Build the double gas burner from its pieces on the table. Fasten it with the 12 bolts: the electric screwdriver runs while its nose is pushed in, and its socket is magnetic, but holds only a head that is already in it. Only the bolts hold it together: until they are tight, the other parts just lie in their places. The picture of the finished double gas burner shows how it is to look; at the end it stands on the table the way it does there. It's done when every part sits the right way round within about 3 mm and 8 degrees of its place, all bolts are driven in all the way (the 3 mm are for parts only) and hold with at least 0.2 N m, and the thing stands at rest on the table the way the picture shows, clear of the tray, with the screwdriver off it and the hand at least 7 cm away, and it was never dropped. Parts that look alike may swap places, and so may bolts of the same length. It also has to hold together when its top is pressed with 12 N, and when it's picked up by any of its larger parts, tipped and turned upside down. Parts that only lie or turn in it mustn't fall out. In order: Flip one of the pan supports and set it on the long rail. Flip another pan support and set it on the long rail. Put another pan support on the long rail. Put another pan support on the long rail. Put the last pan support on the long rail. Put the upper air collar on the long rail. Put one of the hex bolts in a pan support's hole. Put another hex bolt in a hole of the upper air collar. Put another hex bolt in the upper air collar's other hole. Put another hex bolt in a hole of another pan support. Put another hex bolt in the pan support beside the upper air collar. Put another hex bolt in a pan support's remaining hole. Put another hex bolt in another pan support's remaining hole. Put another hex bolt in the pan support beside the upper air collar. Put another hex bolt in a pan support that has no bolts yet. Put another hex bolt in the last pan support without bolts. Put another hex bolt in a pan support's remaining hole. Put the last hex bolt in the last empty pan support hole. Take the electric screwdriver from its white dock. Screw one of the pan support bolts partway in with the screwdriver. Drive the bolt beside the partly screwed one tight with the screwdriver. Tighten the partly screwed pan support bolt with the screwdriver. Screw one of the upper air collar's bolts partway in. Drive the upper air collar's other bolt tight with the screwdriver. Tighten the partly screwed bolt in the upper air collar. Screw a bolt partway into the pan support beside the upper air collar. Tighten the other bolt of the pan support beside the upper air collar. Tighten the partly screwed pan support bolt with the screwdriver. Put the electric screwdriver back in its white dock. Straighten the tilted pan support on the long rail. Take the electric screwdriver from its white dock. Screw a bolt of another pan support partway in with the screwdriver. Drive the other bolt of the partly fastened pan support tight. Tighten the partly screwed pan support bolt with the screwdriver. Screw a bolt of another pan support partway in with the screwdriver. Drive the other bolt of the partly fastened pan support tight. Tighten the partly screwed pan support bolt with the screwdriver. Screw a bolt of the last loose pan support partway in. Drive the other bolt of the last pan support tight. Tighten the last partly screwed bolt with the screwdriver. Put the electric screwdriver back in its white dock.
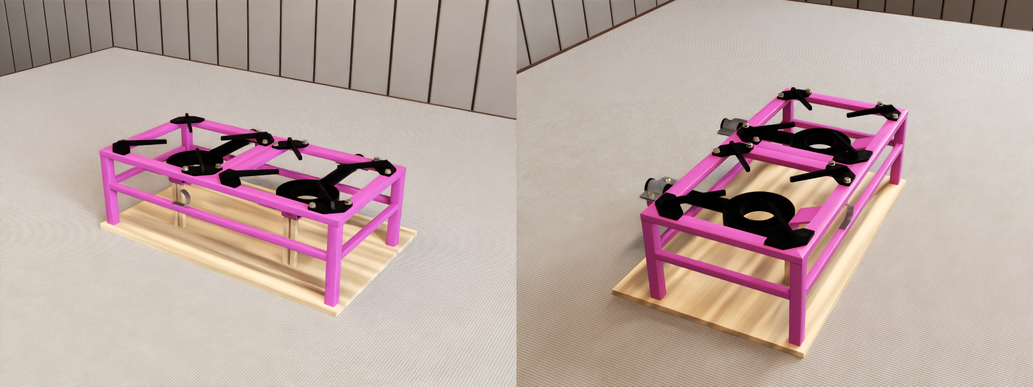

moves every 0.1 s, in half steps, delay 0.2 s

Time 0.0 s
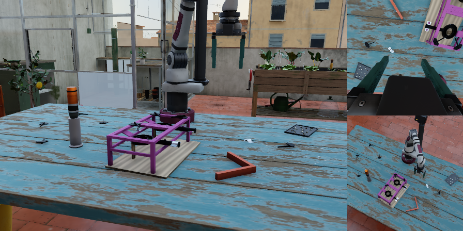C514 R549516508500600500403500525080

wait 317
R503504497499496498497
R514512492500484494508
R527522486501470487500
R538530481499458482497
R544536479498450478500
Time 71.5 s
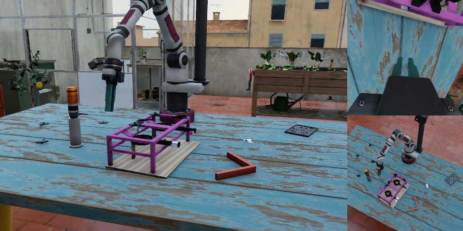C514 R442556509493597477469476408013

R413508525495544468500
R410514520491540467500
R406524514485534469500
R405530504480530473500
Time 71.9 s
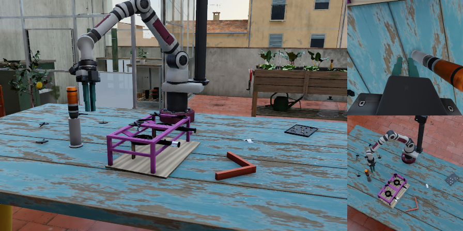C514 R423557515510596473436486424013

R407534493476530476500
R407534489474530481500
R405532488468532484500
R407532489465534485500
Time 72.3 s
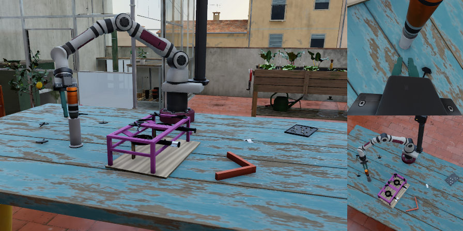C514 R403563516522587456418492443013

R413534496465534485500
R429534500470528490500
R451532502477520494500
R471522500485512498500
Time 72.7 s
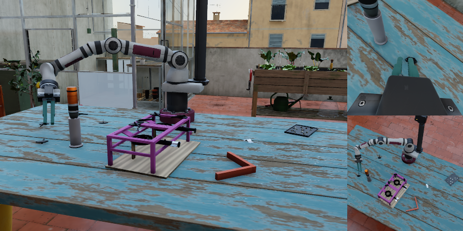C514 R384570515519570432407492465013

R487512499
hold
hold
R499500498500502500500
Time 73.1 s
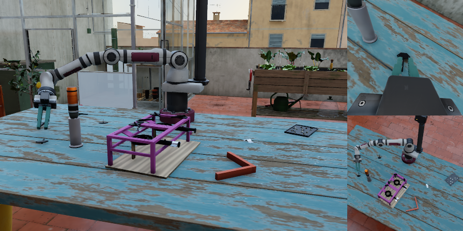C514 R379574515516564424404491473013

hold
hold
hold
hold
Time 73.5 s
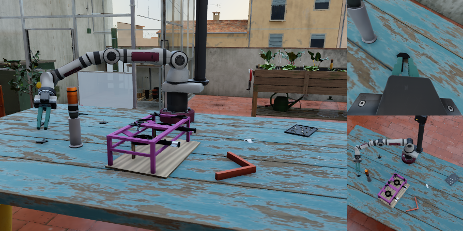C514 R379574515515564424404491474013

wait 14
R499510502
R500522506
R500526508
R500524506
R499520502
R499518502
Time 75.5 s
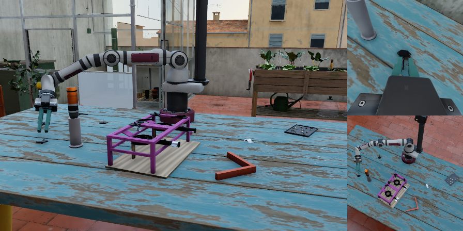C514 R379578516515564424404491473013

R499516502
R499518502
R498514501500498500500
R500506500
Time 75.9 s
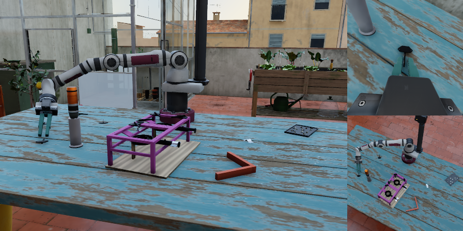C514 R379582517515564424404491473013

R500502500
R500502500
R500502500
hold
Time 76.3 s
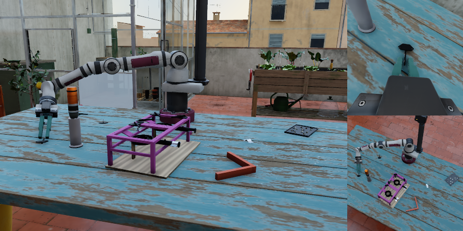C514 R379584517516564424404491472013

hold
R500500500500500500497
R500500500500500500508
hold
R500500500500500500497
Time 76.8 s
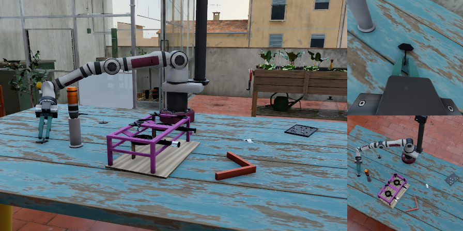C514 R379584517516564424404491473010

R500500500500500500497
hold
R500500500500500500497
R500500500500500500497
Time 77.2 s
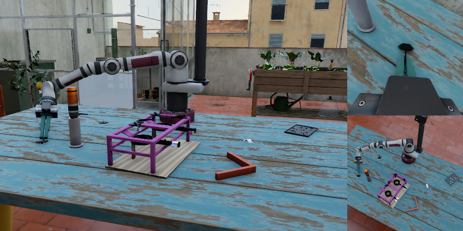C514 R379584517516564424404491473005

hold
hold
hold
hold
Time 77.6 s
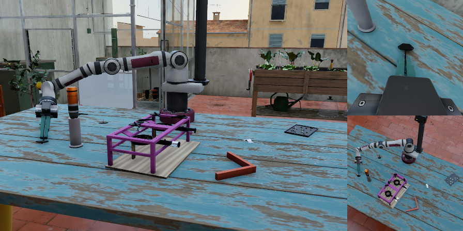C514 R379584517516564424404491473003

R500502500500500500508
hold
hold
hold
hold
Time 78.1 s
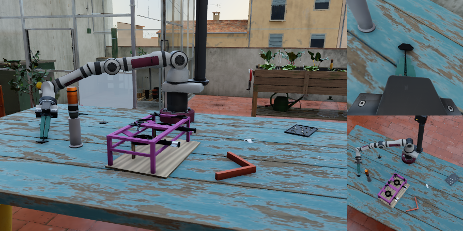C514 R379584517516563424404491473003

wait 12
R500500500
hold
hold
hold
hold
hold
hold
R502486501501502498500
R510462505503504495500
R526452509509508481500
R547462511517514464500
R560474512522518454500
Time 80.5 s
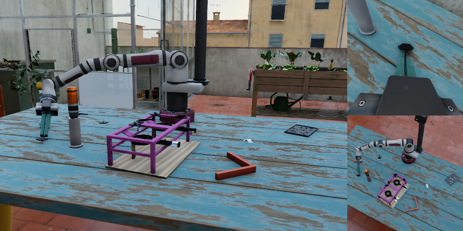C514 R379580517515564424404493474003

R562482513527520451500
R560486514530522452500
R558488513531524456500
R559488510533526457500
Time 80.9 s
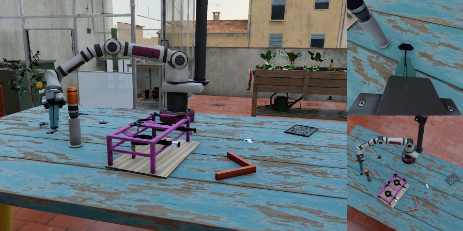C514 R389575520523568430403520487003

R560488506535526457500
R561488503535526457500
R561490501533524457500
R558490500533524457500
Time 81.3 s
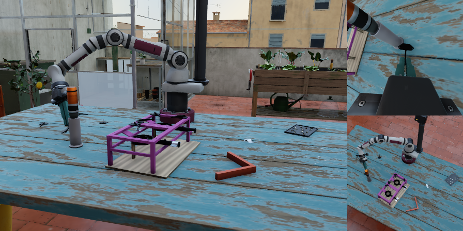C514 R403572522535574443417553518003

R557488502533524457500
R556488500533524455500
R555490497533524455500
R551490490533524455500
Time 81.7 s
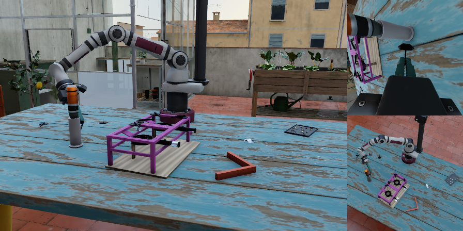C514 R416569522549574453443567547003

R545490483532524453500
R542492480530524454500
R542494480529524454500
R541500482531522456500
